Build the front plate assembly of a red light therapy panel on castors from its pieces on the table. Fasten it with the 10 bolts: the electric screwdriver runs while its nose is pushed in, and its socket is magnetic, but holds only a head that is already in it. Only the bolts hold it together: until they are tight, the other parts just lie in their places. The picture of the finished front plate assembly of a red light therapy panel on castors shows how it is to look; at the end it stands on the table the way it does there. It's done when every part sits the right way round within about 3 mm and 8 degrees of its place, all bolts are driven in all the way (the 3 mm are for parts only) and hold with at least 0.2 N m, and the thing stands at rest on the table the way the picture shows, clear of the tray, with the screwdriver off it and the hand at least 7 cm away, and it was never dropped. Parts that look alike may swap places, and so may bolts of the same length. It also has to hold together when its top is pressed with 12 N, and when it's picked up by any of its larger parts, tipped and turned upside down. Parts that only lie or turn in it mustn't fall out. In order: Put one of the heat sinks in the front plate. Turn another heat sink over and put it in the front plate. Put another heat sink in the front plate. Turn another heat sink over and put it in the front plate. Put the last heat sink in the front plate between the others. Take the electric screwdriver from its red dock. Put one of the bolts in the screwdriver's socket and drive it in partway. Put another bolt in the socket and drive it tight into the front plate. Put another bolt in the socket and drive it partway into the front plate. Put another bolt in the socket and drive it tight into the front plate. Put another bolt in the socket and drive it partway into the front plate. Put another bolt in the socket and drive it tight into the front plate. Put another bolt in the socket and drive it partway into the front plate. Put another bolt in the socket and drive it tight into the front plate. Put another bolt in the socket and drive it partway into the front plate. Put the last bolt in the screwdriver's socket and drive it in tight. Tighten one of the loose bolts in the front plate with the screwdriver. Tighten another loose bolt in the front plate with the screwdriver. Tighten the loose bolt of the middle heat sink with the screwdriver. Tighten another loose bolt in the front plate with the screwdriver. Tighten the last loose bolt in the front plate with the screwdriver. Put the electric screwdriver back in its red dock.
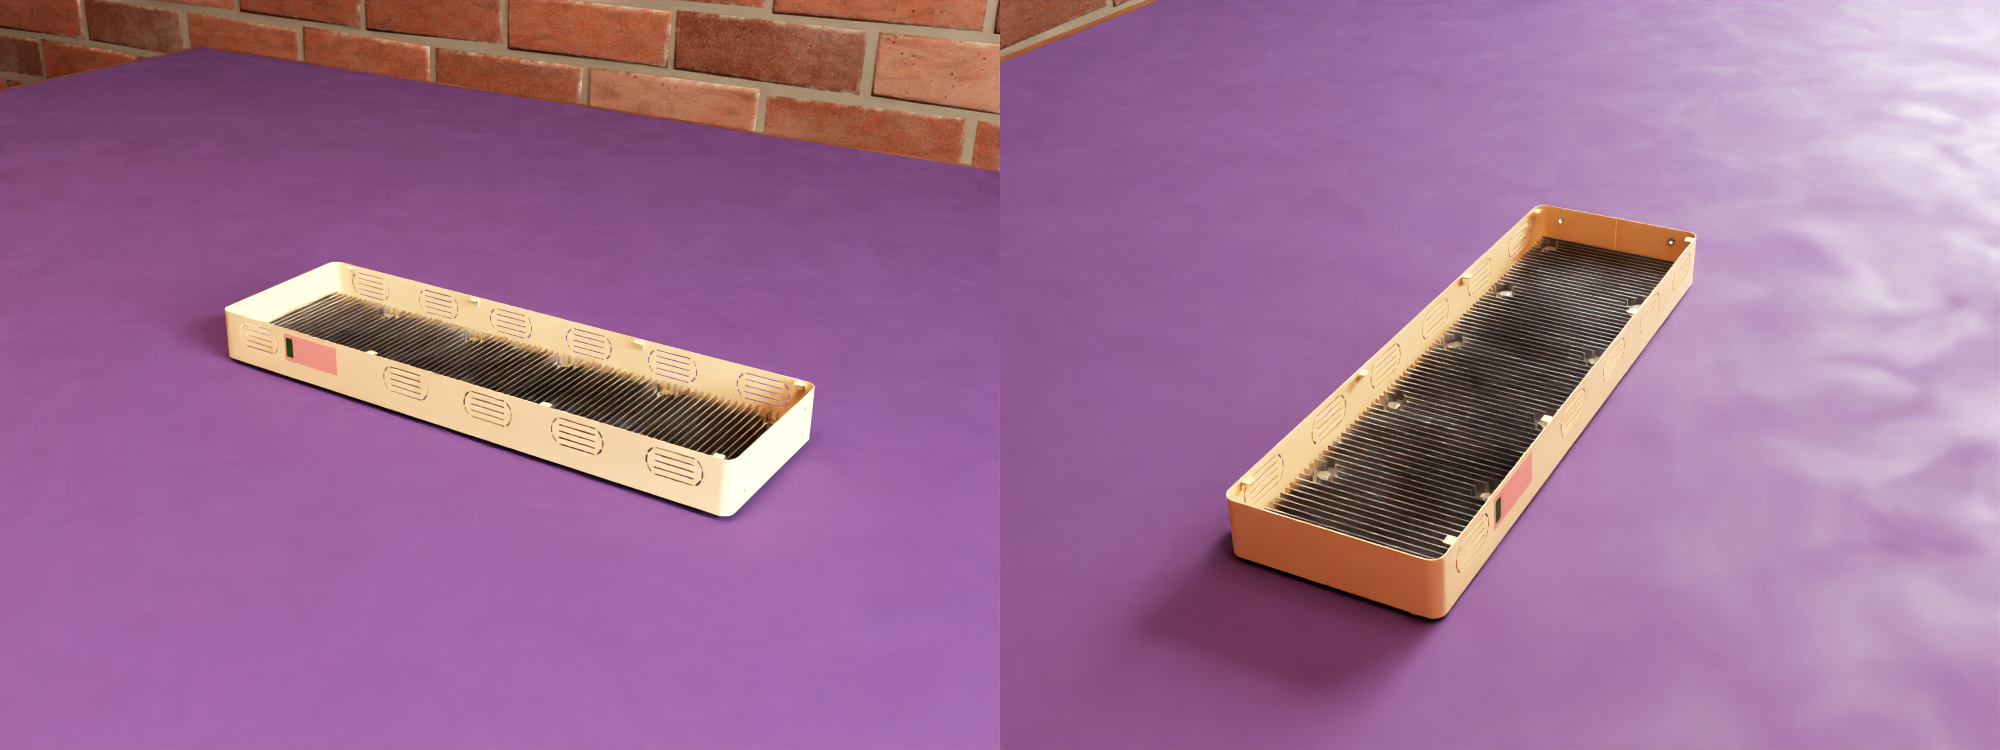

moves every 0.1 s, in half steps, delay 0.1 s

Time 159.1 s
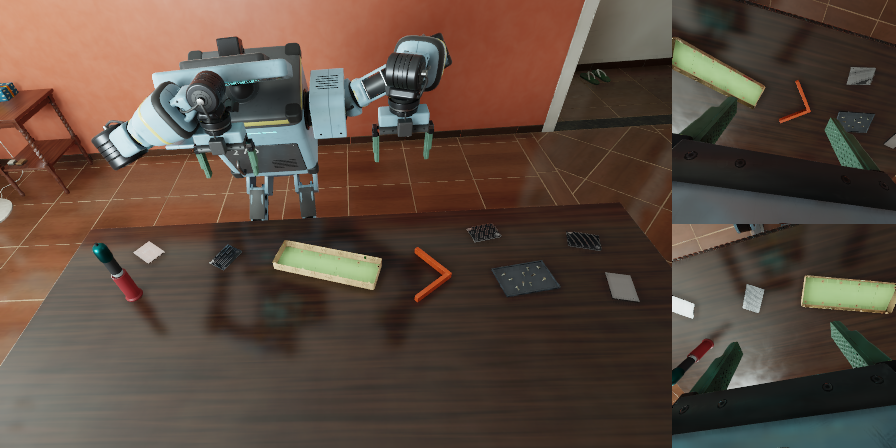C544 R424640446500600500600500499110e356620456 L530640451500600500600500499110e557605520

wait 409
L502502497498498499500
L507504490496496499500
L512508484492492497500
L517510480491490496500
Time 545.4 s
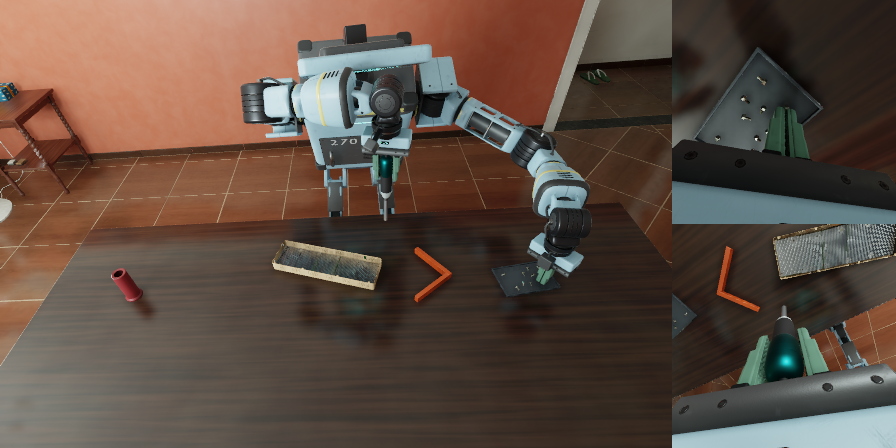C544 R521650445500600499404500527034e447605468 L624719411500600500561500420002e631665488

R500500500 L482476519499524509500
R499502502 L471476534500538514500
L460478546500552517500
R500502500 L450484553498564520500
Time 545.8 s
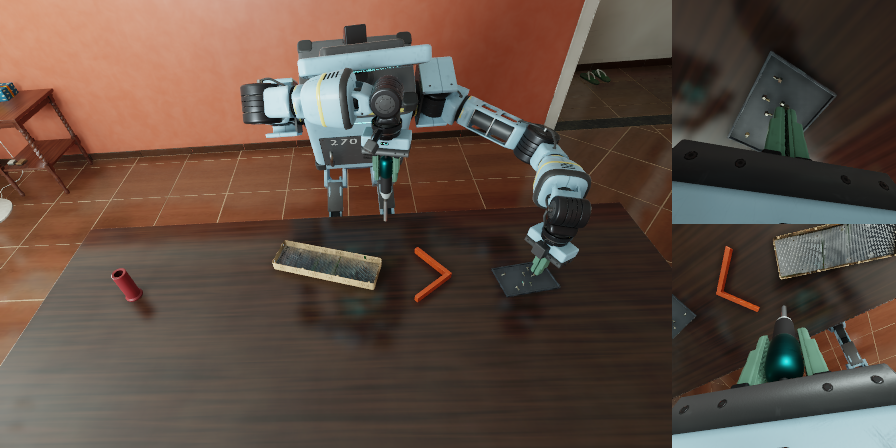C544 R521651445500600499404500527034e447605468 L619714416493600501541504409002e634663491

R500502500 L446488555495568524500
R500502500 L447490558494570525500
R500502500 L447488558492570526500e523494536
Re500496503 L447486558489568526500
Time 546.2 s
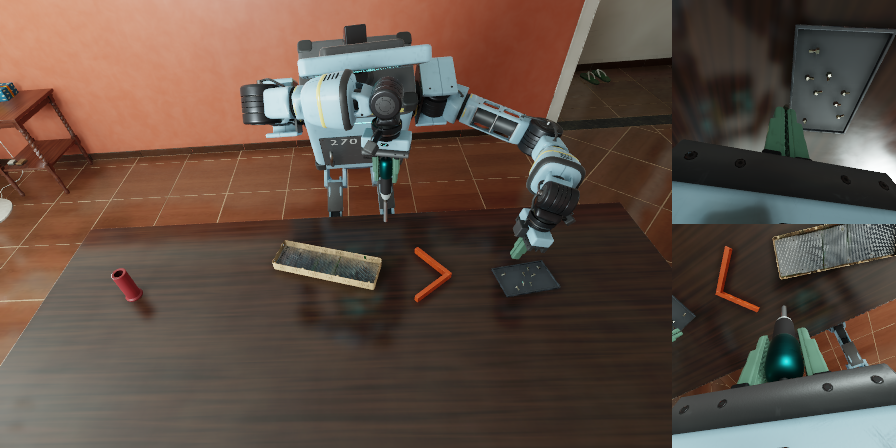C544 R521651445500600499404500527034e447605467 L607711429477597504489502401002e639663500

R500500500 L448486559485568528500
L447486558482568529500
R499502502 L447488558479566529500
R500502500 L447486558476564530500
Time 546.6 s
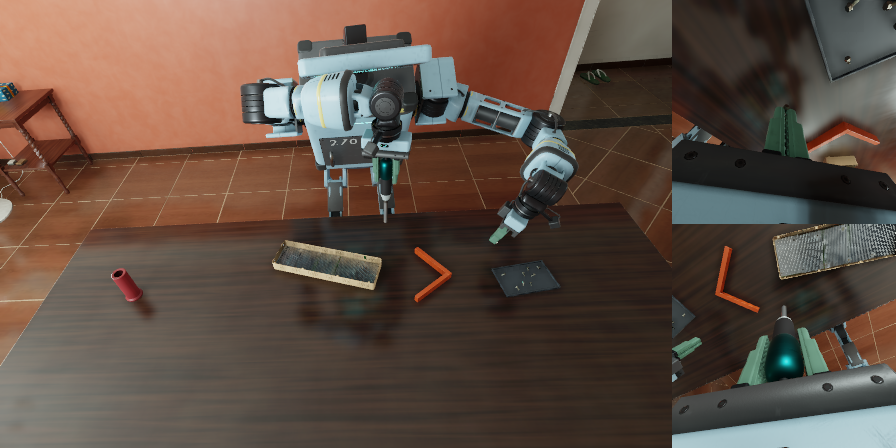C544 R521652445500600499404500527034e447605468 L596708442461592509442483420002e644662508

R500502500 L447486561474562530500
L448486559471562531500
R502500501 L448488559470560532500
R500502500 L448488556467558533500
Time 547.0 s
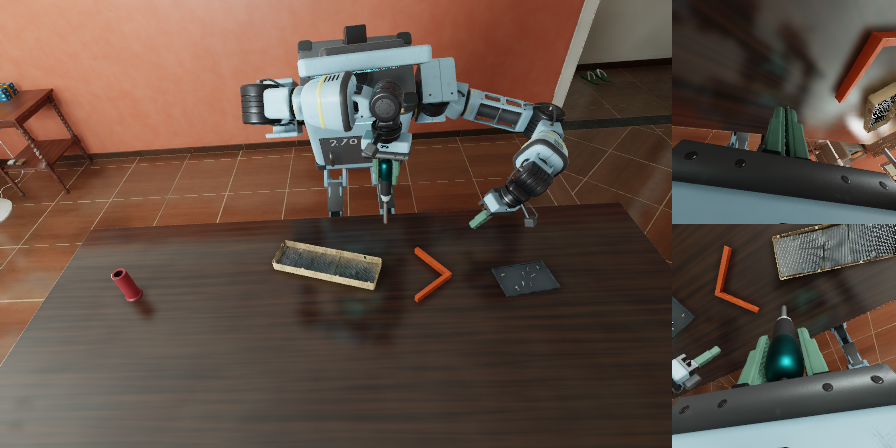C544 R521653445500600499404500527034e447605467 L584705455446583513420454461002e647661516

R500502500 L448490546464556533500
R500502500 L445492530461554534500
R501502498 L440494512459552534500
R500502500 L435498491456550535500
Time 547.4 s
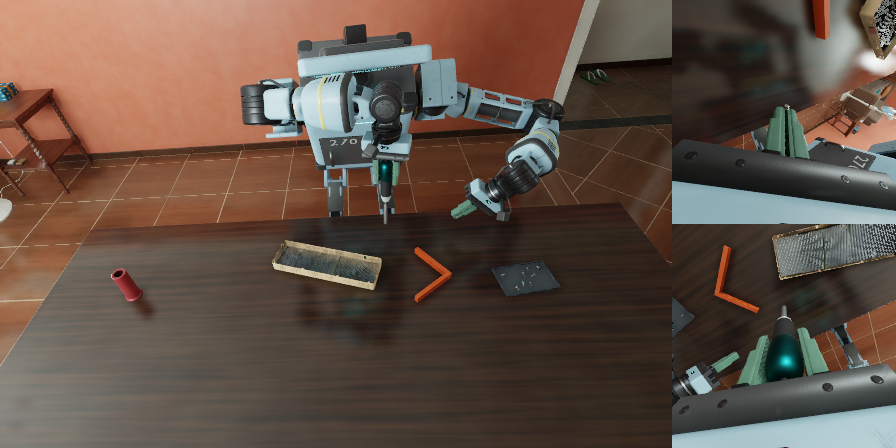C544 R521654445500600499404500527034e447606467 L572703464433572517429431511002e649660521

R500502500 L433500477455548536500e477544459
R500502500 L433502470453544535500
R500502500 L432502464450540536500
R499502502 L431502463447538536500
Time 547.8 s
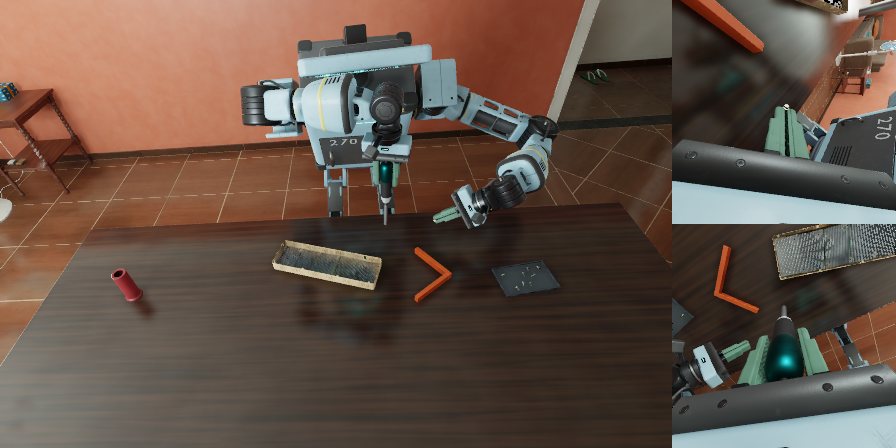C544 R521654445500600499404500527034e447606467 L557703458421558521461427557002e644670513

R499502502 L429502465447536536500
R500502500 L432502464445534537500
L431504466443532538500
R500502500 L431504466442528537500
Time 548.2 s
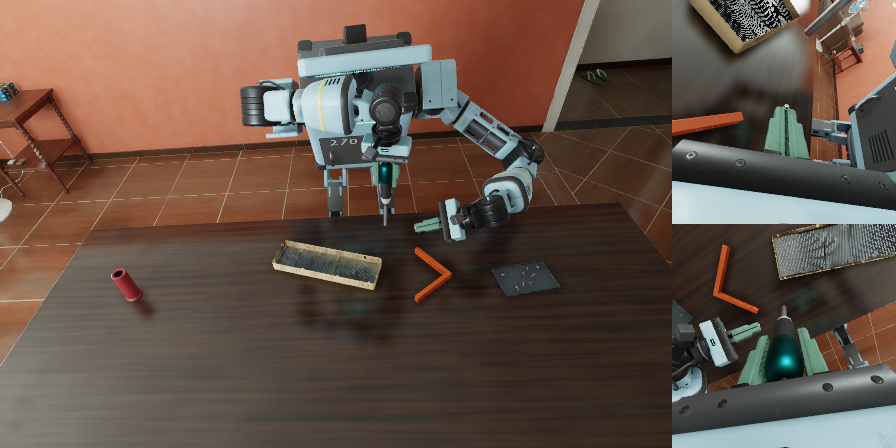C544 R521655445500600499404500527034e447606467 L542703450413543523500452588002e634683503

L433502470447524533500
R498502499 L437500478455520529500
L445500488464514523500
R500500500 L456502496477508515500
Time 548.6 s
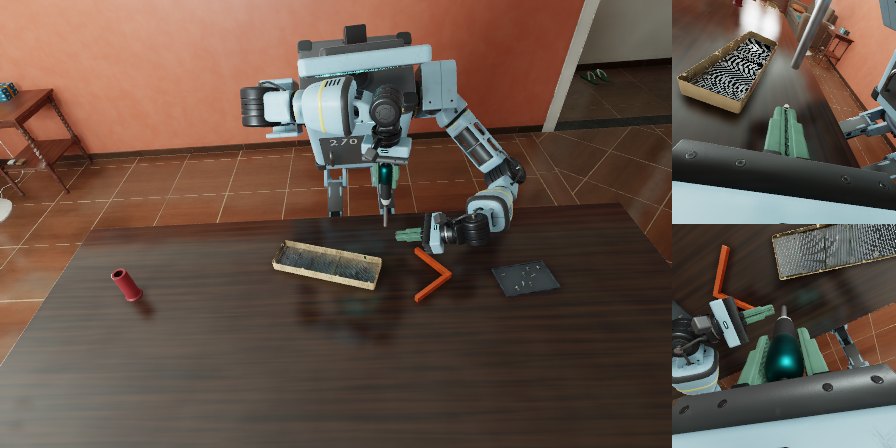C544 R521656445500600499404500527034e447607467 L527704445408529525524490597002e620695496

R502500501 L467502499487504508500
L477500501
L489498502
hold
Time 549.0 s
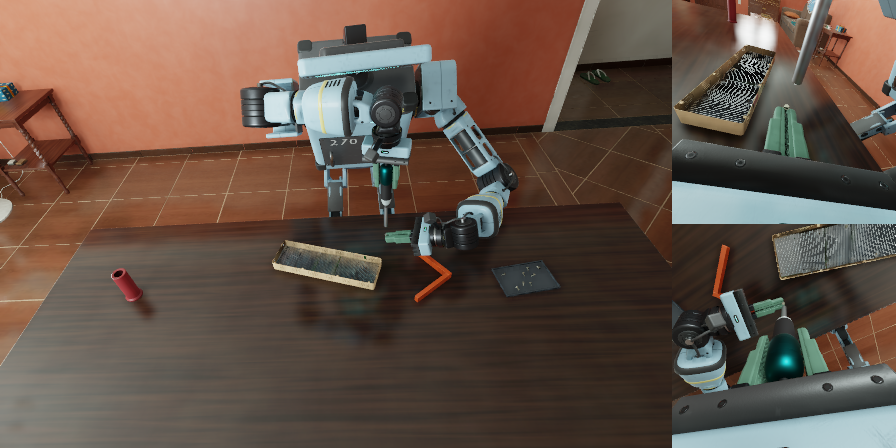C544 R521656445500600499404500527034e447607467 L521704445407526525526500596002e615698495

L499500502
hold
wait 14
R498506499500510500500
R498518499500524500500
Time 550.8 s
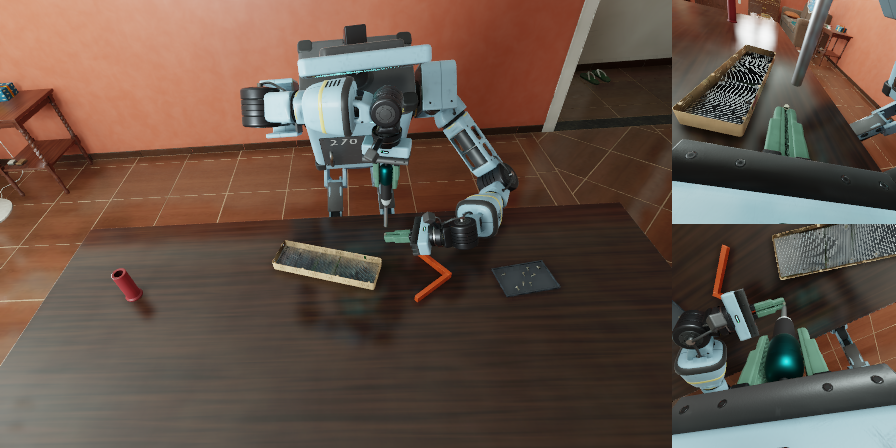C544 R521656445500600499404500528034e447607467 L521704445407527525526500596002e615698495

R498524499500534500500
R498524499500538500500
R497518500500540500500
R500512503501538498500
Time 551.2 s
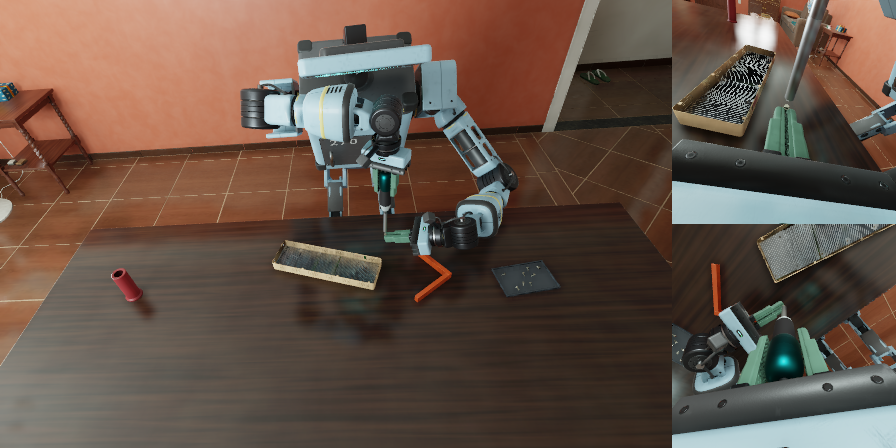C544 R520662445500600499414500552034e446608466 L521704445407527525526500596002e615698495

R502508501500526500500 L500498500
R500504500500512500500
R500502500500494500500
R500502500500474500500 L500500500
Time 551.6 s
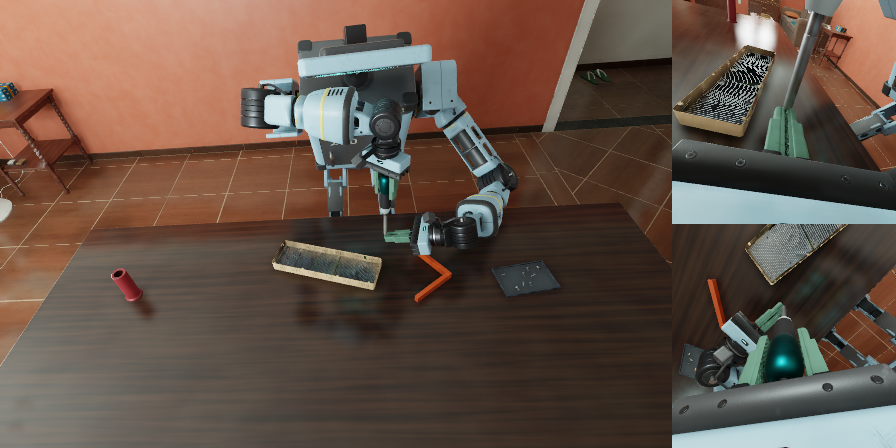C544 R520664445500600500424500565034e446607466 L521704445407527525526500596002e615698494

R500502500500454500500
R498500499500440500500
R498500499500430500500
R500500500500426500500
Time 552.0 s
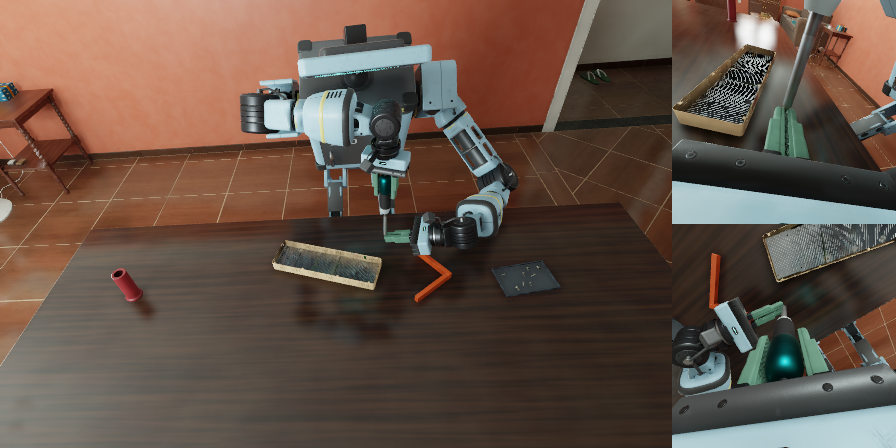C544 R520664445500600499405500532034e446610465 L521704445407527525526500596002e615698494

R500500500502428501500
R500500500500428500500e501512496
R499500502500428500500
R500500503500428500500
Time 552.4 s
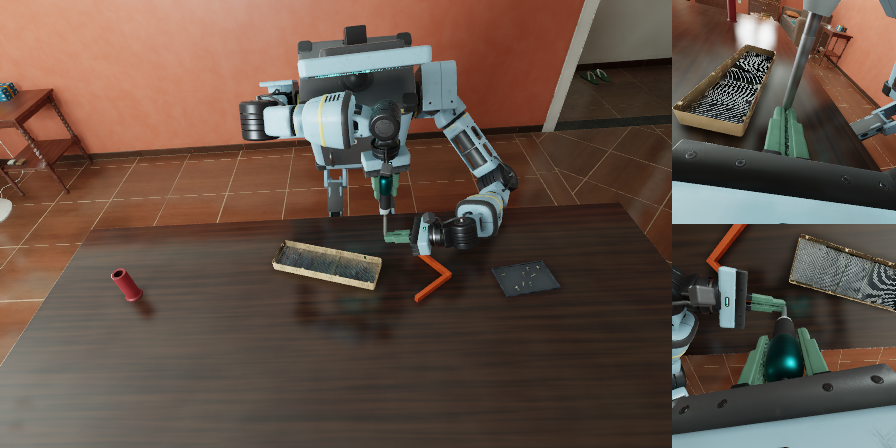C544 R520664445501600499403501477034e445613464 L521704445407527525526500596002e615699494

R500500500500438500500
R500500500502458501500
R500500500502496501500
R499500502500540500500
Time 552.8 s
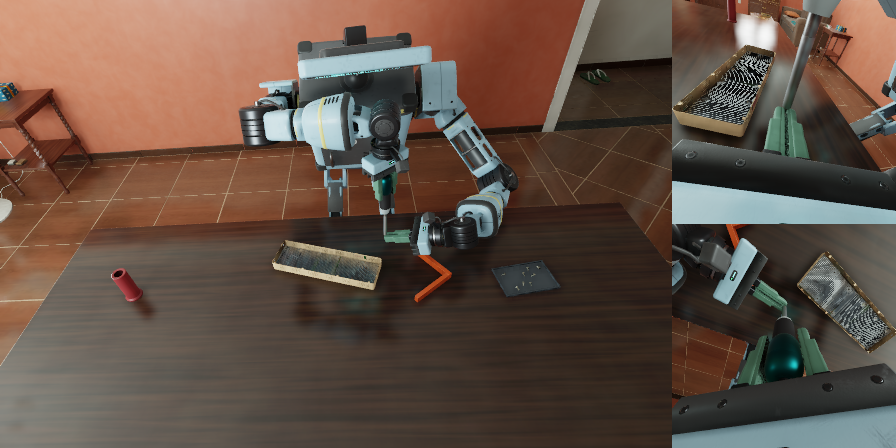C544 R520664445501600499418500442034e445616463 L521704445407527526526500596002e615699494

R499500502500566500500
R500500500502574501500
R500498500502574501500e504478508
R500498500500572500500
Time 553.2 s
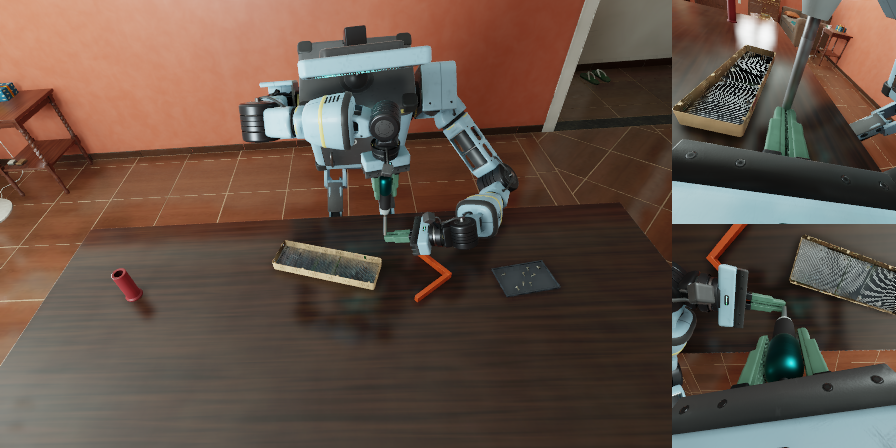C544 R520664445500600499401500487034e445614463 L521704445407527526526500596002e615699494

R499498502500572500500
R500500500502572501500
R502498501502566501500
R502498501500558500500
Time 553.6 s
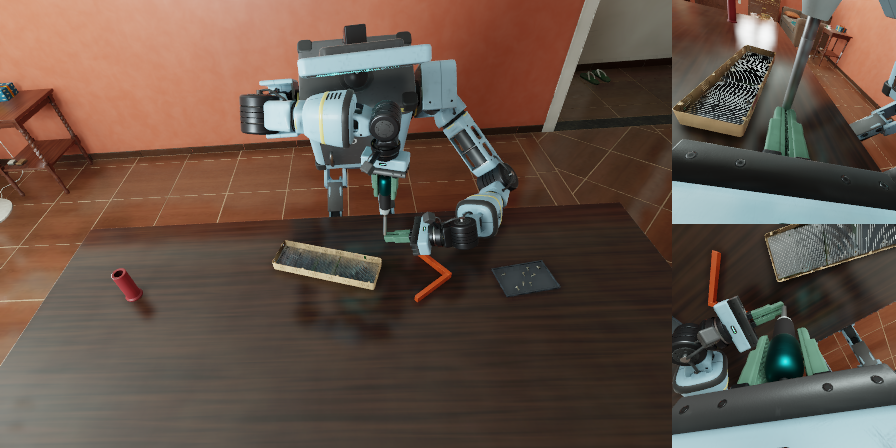C544 R520664445500600500409500541034e446610465 L521704445407527526526500596001e614698495

R500496503500534500500
R499496502501506498500
R500496500501494498500
hold
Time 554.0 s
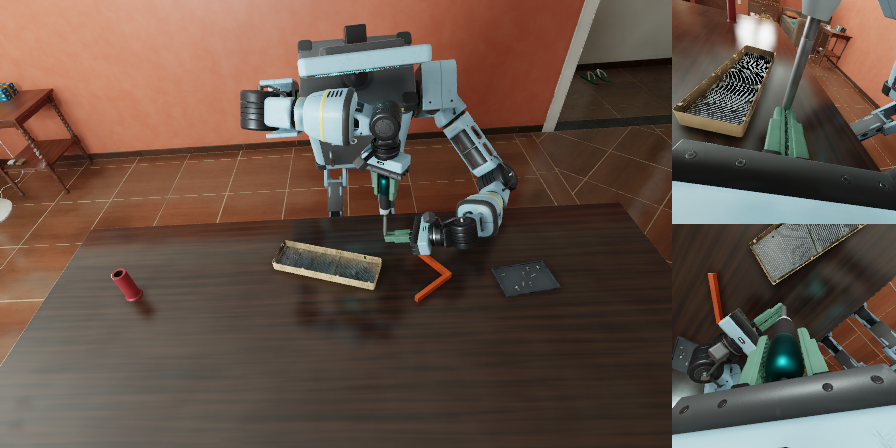C544 R520664445500600499418500557034e446608466 L521703445407526526526500596002e614698494

hold
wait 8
L500502500500500500500
hold
hold
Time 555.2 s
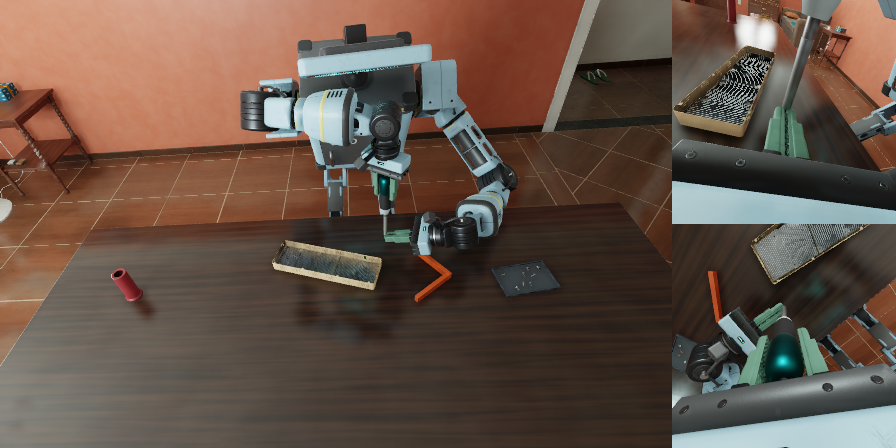C544 R520664445500600499418500557034e446609466 L521703445407526526526500596002e614698495

hold
hold
L500502500500500500515
L500502500500500500508
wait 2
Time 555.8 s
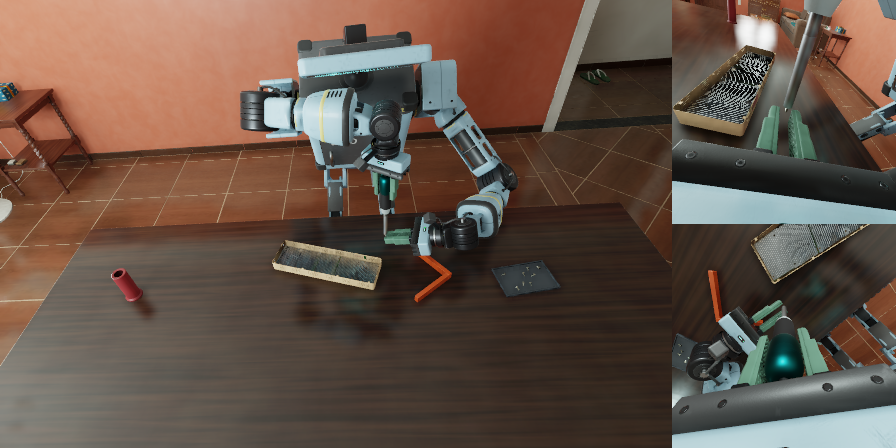C544 R520664445500600500418500557034e446609466 L521704445407526526526500596012e614699495

hold
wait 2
R500496500
R499492502
R502486501
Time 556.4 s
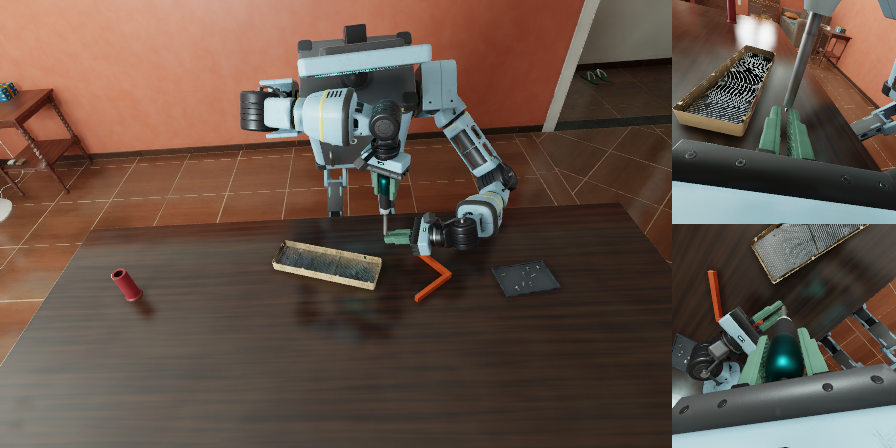C544 R520664445500600500418500557034e446609466 L521704445407526526526500596010e614699495

R500484500
R500486500
R500488500
R496490499
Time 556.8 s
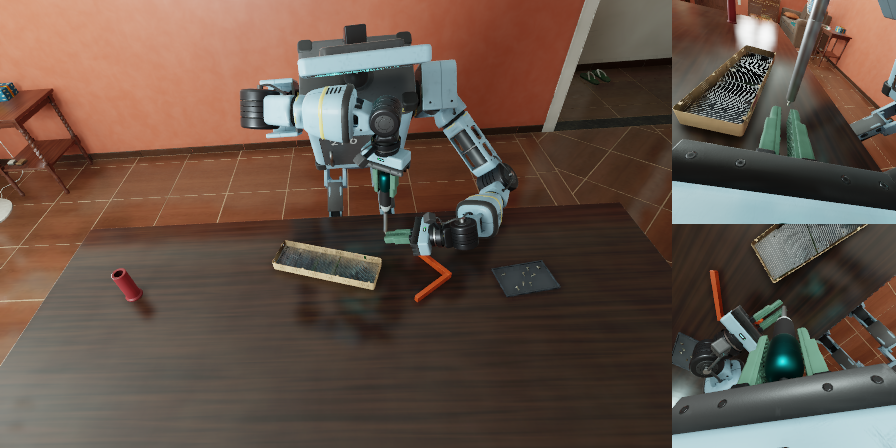C544 R520661445500600500418500557034e446607466 L521704445407526526526500596010e614699495

R490492497499498502500
R475494497500492500500
R457500494500488500500
R437508492500482500500
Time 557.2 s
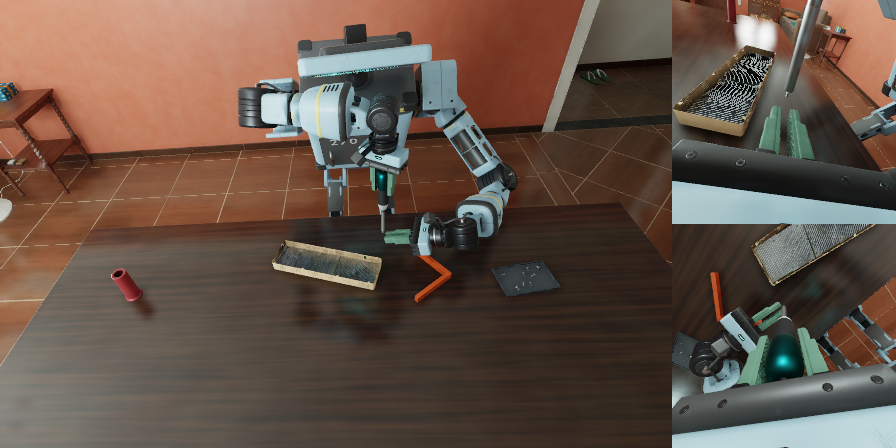C544 R518660444500600500416500554034e444607466 L521704445407526526526500596010e614699495

R420516492500478500500
R413520492500476500500e419514507
R415522489502476501500 L497500500
R423524487502480501500 L491500496499500494500
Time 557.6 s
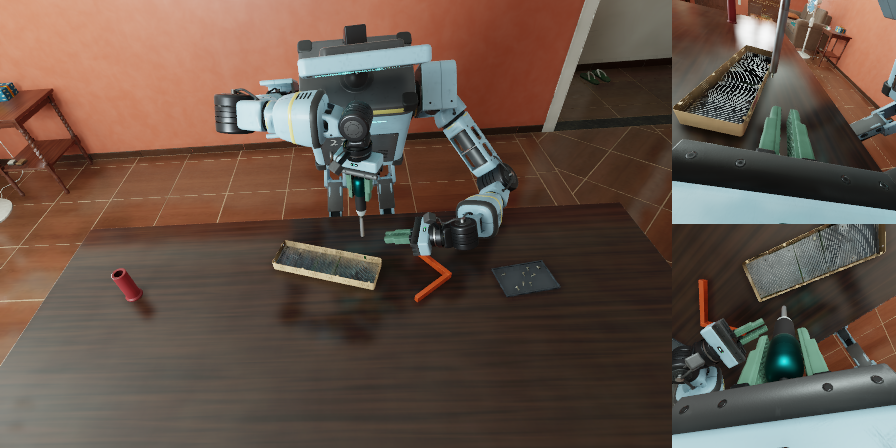C544 R501663443500600499409501541034e428610467 L521704445407526526526500596010e614699495

R436528489500484500500 L484500488497500490500
R453532494500488500500 L468504480494500484500
R472530498500492500500 L452504471493500475500
R488522499 L439506462493500468500
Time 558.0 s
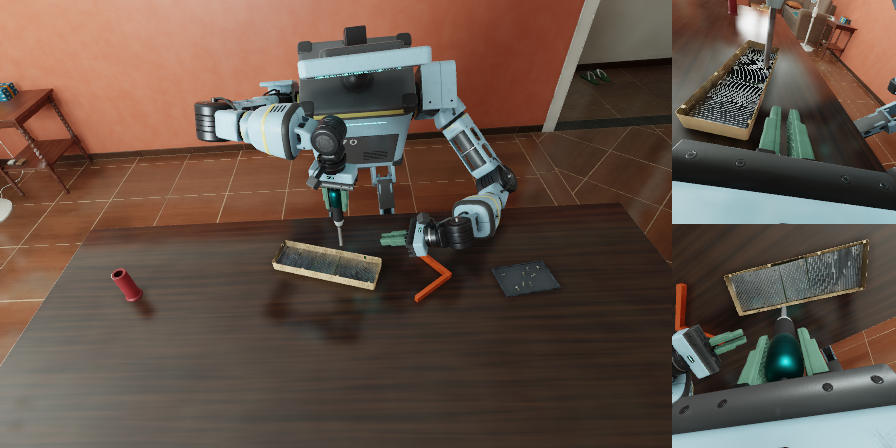C544 R487670440500600499404501528034e415615468 L517704442409533525527500596010e612697490

R497512500 L432508457491500464500
R500506500 L432508457489500463500
L440510457490500466500
L451516465491500471500
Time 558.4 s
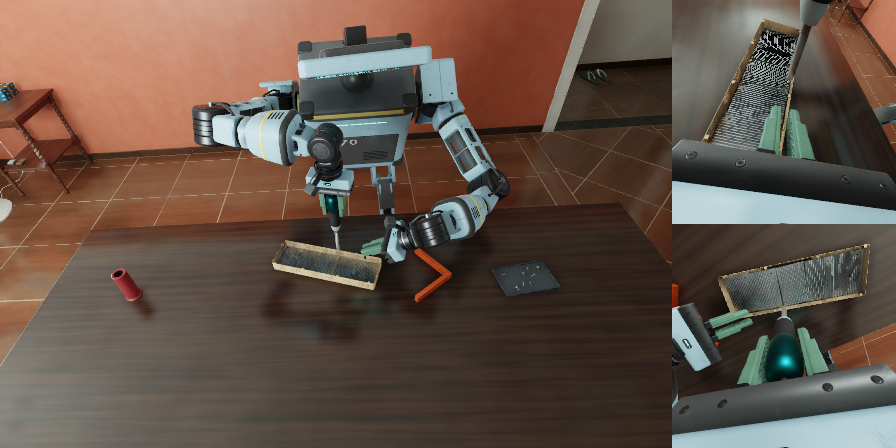C544 R486673440500600499404500527034e413617468 L502706433421557523527500596010e599689475

L464522475493498478500
L479524485496498488500
L491524496
L497522500498500499500
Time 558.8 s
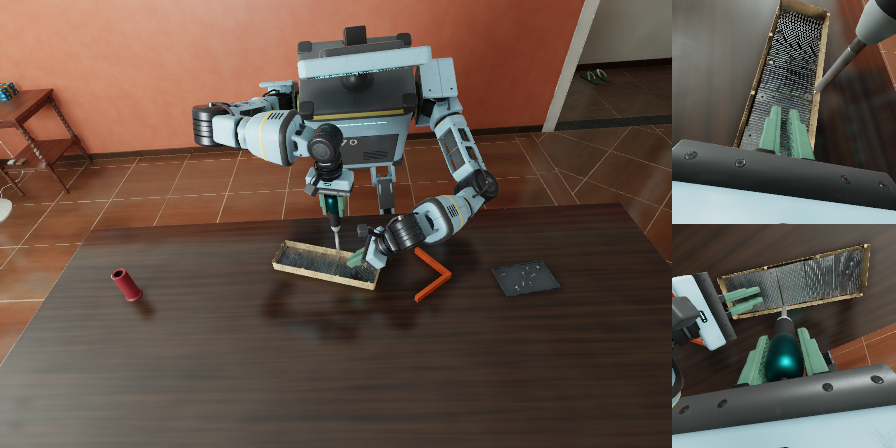C544 R486673440500600499404500527034e413617468 L494710428431570520527499596010e588684468

L500516500
L500508500
hold
hold
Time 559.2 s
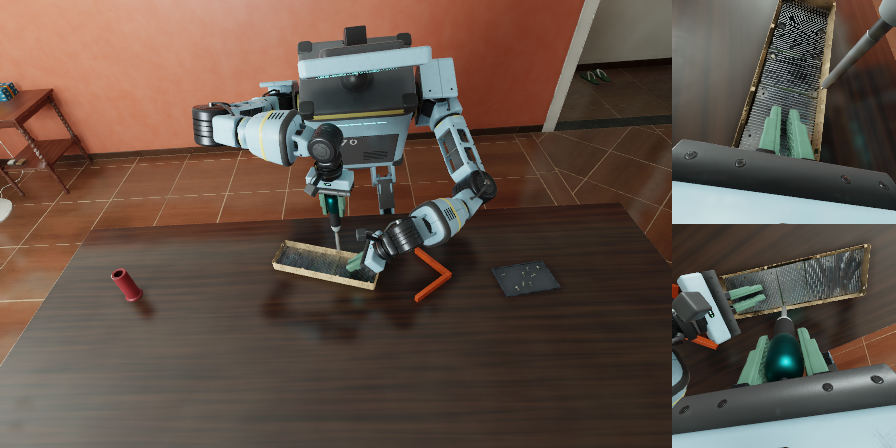C544 R486673440500600499404500527034e413617468 L494714427432571519527500596010e587685469

hold
hold
hold
hold
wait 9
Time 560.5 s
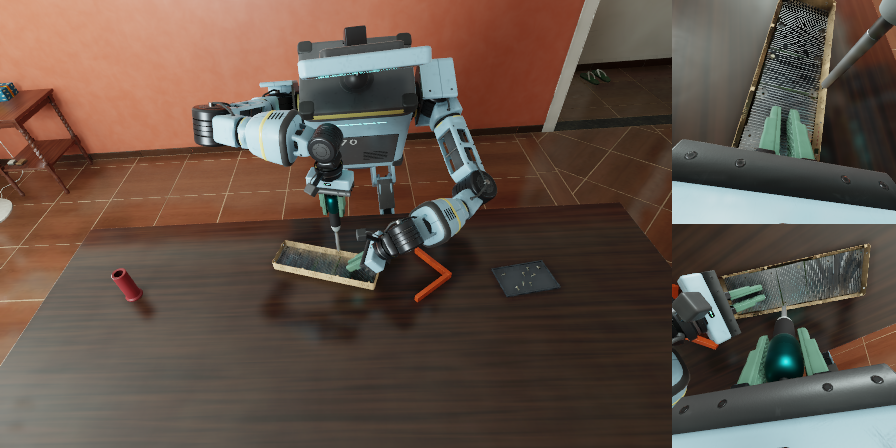C544 R486673440500600499404500527034e413617468 L494714427432571519527500596010e587685469

hold
hold
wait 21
R497502500
R494506498
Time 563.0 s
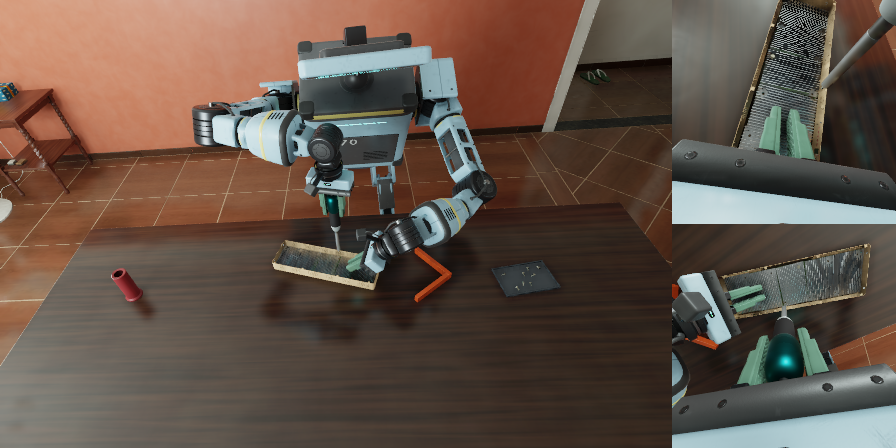C544 R486674440500600499404500527034e413617468 L494714427432571519527500596010e587685469

R493508495
R495506497
R498506499
R500508500
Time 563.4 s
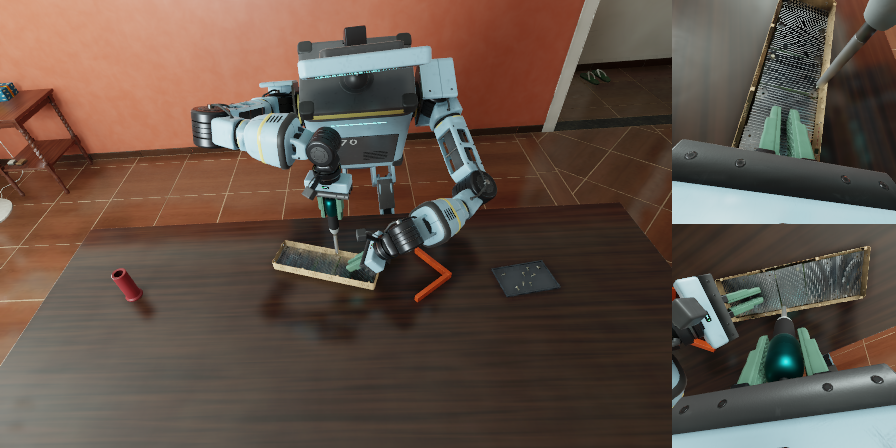C544 R485675440500600499404500527034e412618468 L494714427432571519527500596010e587685469

R500508500
R500508500
R499508502
R499508502e502498501
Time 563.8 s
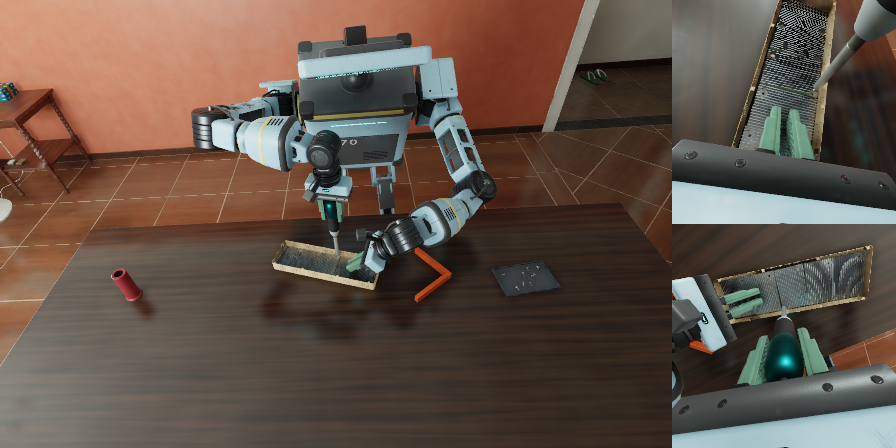C544 R484678440500600499404500527034e412619468 L494714427432571519527500596010e587685469

R502508501 Le501492498
R503506500
hold
R500504500
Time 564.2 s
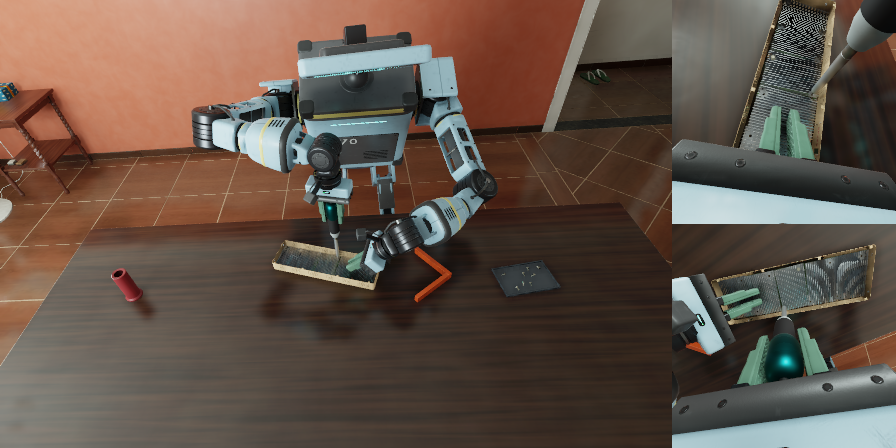C544 R485680440500600499404500527034e412618468 L494714427432571519527500596010e588684469

R500502500
hold
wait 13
R502500501
hold
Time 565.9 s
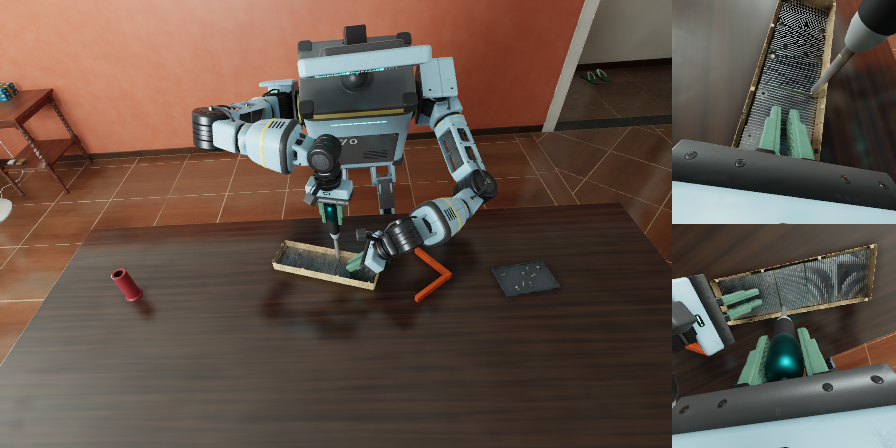C544 R485680440500600499404500527034e412619467 L494714427432571519527500596010e588684469

R503500502
hold
hold
hold
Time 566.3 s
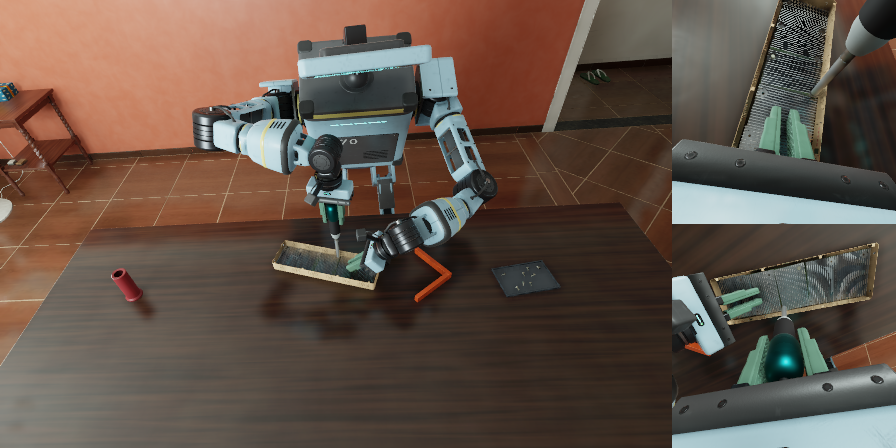C544 R485680440500600499404500527034e413619467 L494714427432571519527500596010e588684469

hold
R497498500
hold
hold
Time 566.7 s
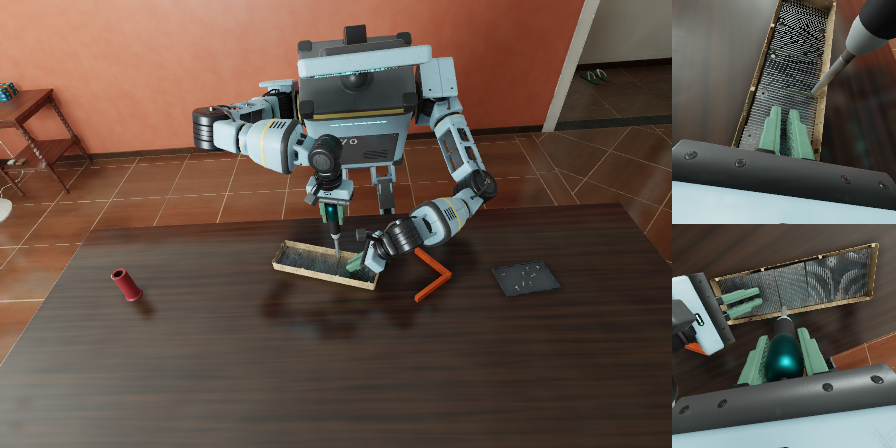C544 R485680440500600499404500527034e413619467 L494714427432571519527500596010e588684469

R501500498
hold
R503500500
R504498498
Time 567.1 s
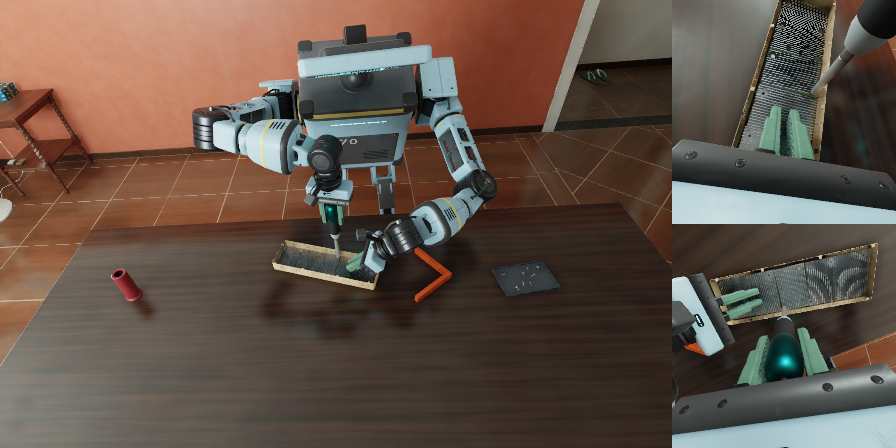C544 R485681440500600499404500527034e413619467 L494714427432571519527500596010e588684469

hold
R501500498
hold
R500500500
